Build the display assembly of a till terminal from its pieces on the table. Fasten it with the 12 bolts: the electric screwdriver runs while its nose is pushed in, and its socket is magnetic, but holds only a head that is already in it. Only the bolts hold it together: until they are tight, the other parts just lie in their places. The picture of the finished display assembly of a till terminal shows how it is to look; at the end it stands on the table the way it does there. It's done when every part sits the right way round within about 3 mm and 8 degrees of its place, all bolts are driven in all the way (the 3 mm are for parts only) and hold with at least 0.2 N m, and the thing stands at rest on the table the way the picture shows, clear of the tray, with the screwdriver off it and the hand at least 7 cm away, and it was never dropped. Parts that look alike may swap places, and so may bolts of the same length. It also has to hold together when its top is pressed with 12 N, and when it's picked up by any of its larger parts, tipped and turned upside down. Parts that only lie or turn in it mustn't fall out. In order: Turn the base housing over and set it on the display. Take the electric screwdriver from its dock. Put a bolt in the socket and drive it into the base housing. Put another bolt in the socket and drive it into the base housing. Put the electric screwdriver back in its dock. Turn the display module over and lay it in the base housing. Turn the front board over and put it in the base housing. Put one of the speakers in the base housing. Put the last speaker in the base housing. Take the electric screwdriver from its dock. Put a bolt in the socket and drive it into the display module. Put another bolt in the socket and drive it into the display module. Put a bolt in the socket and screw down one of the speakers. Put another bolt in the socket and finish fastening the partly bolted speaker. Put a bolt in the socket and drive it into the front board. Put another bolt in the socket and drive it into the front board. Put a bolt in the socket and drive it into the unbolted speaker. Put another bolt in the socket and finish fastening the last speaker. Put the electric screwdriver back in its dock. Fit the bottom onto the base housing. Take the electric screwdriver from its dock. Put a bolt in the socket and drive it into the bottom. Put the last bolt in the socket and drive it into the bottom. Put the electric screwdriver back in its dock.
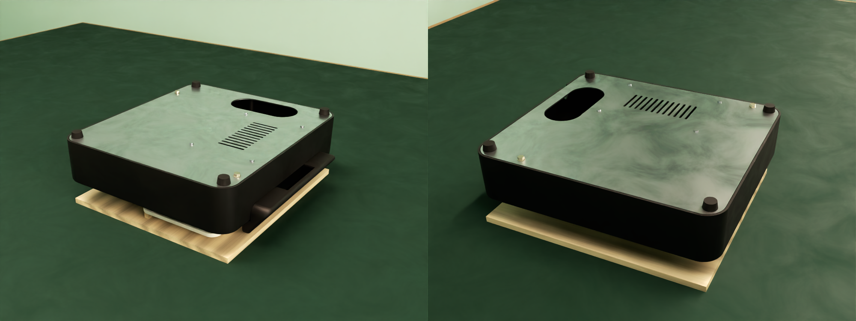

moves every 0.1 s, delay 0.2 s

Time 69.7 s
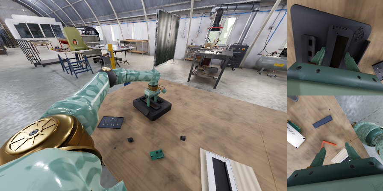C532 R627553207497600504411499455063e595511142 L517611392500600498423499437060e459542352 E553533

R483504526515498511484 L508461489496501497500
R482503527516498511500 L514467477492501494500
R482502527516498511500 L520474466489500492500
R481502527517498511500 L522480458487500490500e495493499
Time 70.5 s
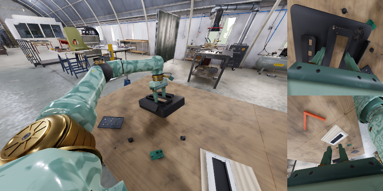C532 R613556229468584543415494448023e600523141 L529588371517596476422499438060e455535351 E553533

R484500528517498510500e507527503 L528482450484500488500
R483499527517498510500e506526503 L527479449485501488500
R483502527517499511500 L526481450485501488500e501504501
R484500527517499511500 L528479453485500488500
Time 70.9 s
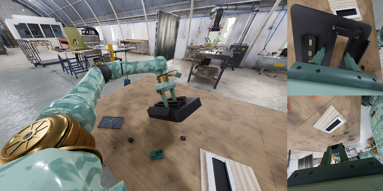C532 R606555241455566561417494445023e602532142 L540581351533583456421498439060e454536351 E553533

R483498525517499510500 L527479454484500488500
R483499525517499510500 L527480454484500488500
R484499526517500510500 L526481454485500487500e508519501
R484500526518500510500e501539513 L525482454485500487500e510527501
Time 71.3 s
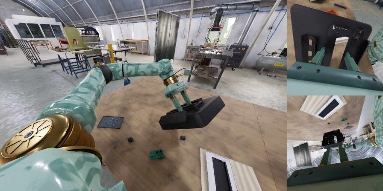C532 R599555252446542573419495442023e605543145 L552572331545565439420498440060e455537351 E553533

R484500525517500510500e500542516 L524482454484500487500e513531500
R485502524516500509500 L525482455484500488500e517534499
R485501523514500508500e497535518 L525480455484500488500e520536496
R484501522511500506500 L526478456485500487500e525540493
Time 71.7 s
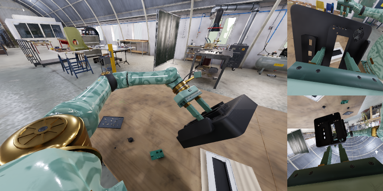C532 R593555263441516580419497441023e605559150 L563566311554541427420499440060e460547352 E553533

R484501522507500505500e496528522 L527478458485500487500e529543489
R486500520e497522521 L524481463486500489500e528539486
R488499516501500501500 L519483467487499491500e524534485
R490498510e498509512 L512487475491499493500
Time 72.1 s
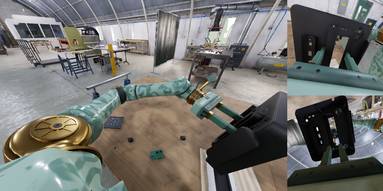C532 R587556273440500580420499440023e604572159 L574557293559515420419500441060e470563349 E553533

R493498505 L507493484494500495500
R497499502 L503497493e506512494
hold
hold
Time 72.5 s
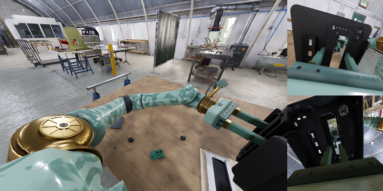C532 R584556277440499580420499440023e604576164 L579553285559501420420500441060e478573344 E553533

hold
L500499499499500499500
R499500500
hold
L499498499
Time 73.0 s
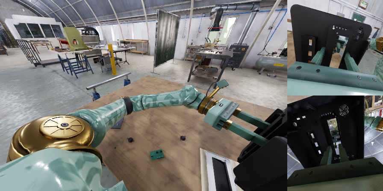C532 R584556277440499580420499440023e604576164 L579553284560500420420500440060e478575343 E553533

hold
hold
hold
hold
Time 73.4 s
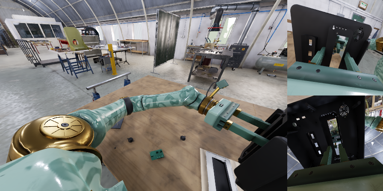C532 R584556277440499580420499440023e604576164 L579553284560500420420500440060e479575343 E553533

hold
E497500
E481499
E453498
E419497
E388496
E364494
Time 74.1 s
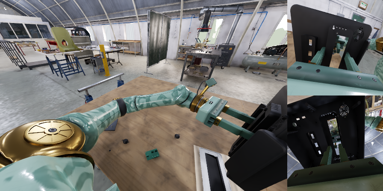C532 R578556286432499573427499432023e610576176 L572553292568500427427500432060e466575340 E547532

E350494
E347494
E355494
E375495
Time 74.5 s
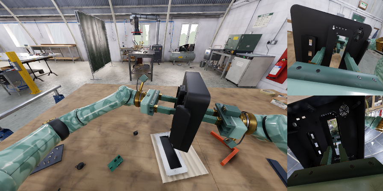C531 R534557318403499525475499403023e620577243 L526554321597500475475500403060e411576304 E514531

E404496
E440498
L500499499
hold
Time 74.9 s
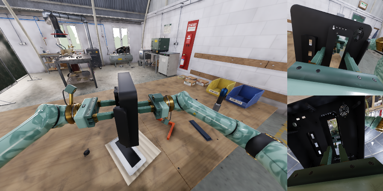C530 R485557323403499474526499403023e597577300 L476554321597500526526500403060e385576249 E485530

hold
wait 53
R499499499
R497500498e495506500
R492500496
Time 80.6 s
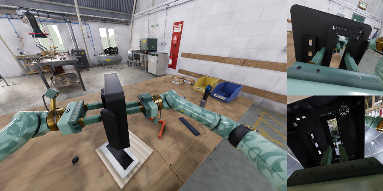C529 R478557322405499467533499405023e592577307 L470554319595500533533500405060e384577241 E481530

R486501495e486510501
R483501494
R482501493
R484500493501500500500
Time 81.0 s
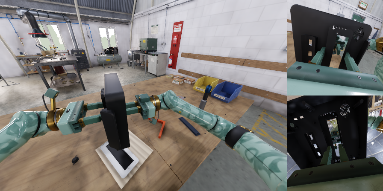C530 R475557320406499467533499406023e588580307 L470554319595500533533500405060e384576241 E481530

R489500495
R495499497
hold
R500499499
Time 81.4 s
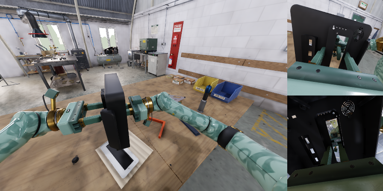C530 R468558318406499467533500406023e583581308 L470554319595500533533500405060e384577241 E481530

hold
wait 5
R500500499500500501538
R499500499
R499499499
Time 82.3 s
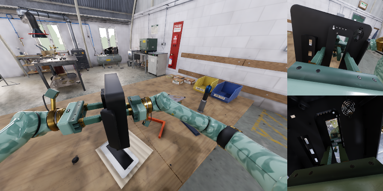C529 R468558318406499467533500406023e583581309 L470554319595500533533500405060e384577241 E481530

hold
hold
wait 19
L501499499500500500518
hold
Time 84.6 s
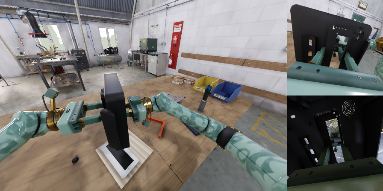C529 R467558318406499467533500406037e582582308 L470554319595500533533500405060e384576241 E481530

hold
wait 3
L500500499
L498500498
L493500496
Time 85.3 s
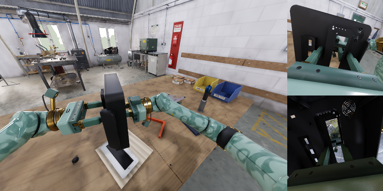C529 R467558318405499467533500405037e582582308 L470554319594500533533500406078e383576241 E481530

R500499499500500499500 L486500493
R500502499499500496500 L479500490501500502500
R500507499498501490500 L472501486503501506500
R501514499496503482500 L467503481506502513500
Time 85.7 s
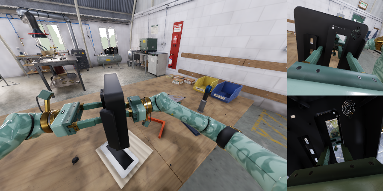C530 R467558318406500467533499406037e582582309 L466554317594500533533501406078e382576239 E481530

R502522500493504473500 L464506476511504522500
R504527500492506467500 L462510473514506529500
R506529500492509463500e497445515 L459512471516508534500
R507530501492512461500 L457513470516511536500
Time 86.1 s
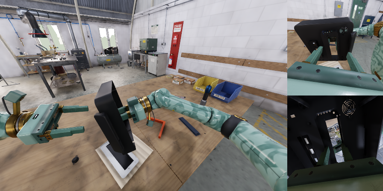C529 R467566318408526470526481405037e585571312 L451557309593519531527519406078e375571229 E481530

R507529501493514461500 L457513468515515537500
R507528503496516462500 L457513468514518537500
R508528503498518463500 L457513467512520537500
R508528503500520464500 L456513467510522536500
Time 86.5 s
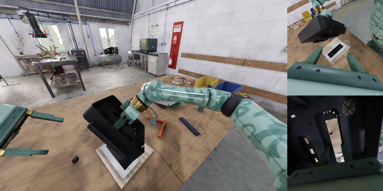C529 R470580318432570479492464407037e581549318 L433562296578557525493547412078e370559220 E481530

R509527502502522464500 L455512467507524535500
R509526501504521467500e448464495 L453511468504526534500
R508527500505518473500 L453510467502528533500
R506525499504513480500 L455510468500528531500
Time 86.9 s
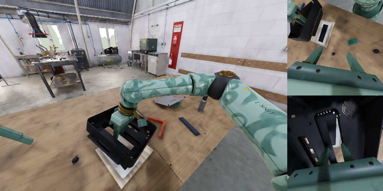C530 R474592320473596494449481416037e563532320 L415568283547587514443542429078e367551213 E481530

R504522499502507488500 L459510472497526527500
R501516500501503494500 L467508478496521522500
R500508500500501498500 L478505485498514515500e499492490
R500502499 L487502491499508509500
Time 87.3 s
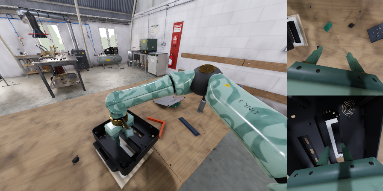C529 R476604321499600501433500426037e547527318 L396573271511599502410511458078e367547208 E481530

hold
L499499498
hold
hold
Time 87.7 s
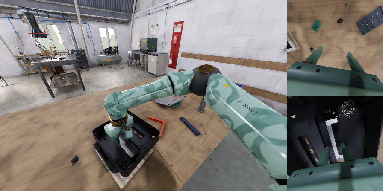C530 R476603320499600501432500426037e546527318 L392572267500600500405500468078e367543203 E481530

hold
hold
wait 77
R498501499
R496504499
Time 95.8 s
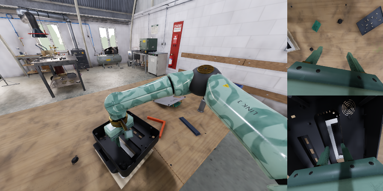C529 R476604320499600501432500426037e546527318 L392572267500600500405500467078e367543204 E481530

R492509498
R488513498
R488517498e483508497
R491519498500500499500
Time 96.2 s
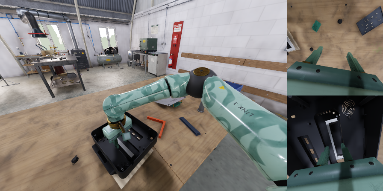C529 R474607320499600501432500426037e544529318 L392572267500600500405500467078e367543204 E481530

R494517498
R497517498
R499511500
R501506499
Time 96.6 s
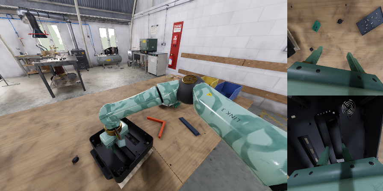C529 R470616320501600500432501426037e537534318 L392573267500600500405500467078e367544204 E481530

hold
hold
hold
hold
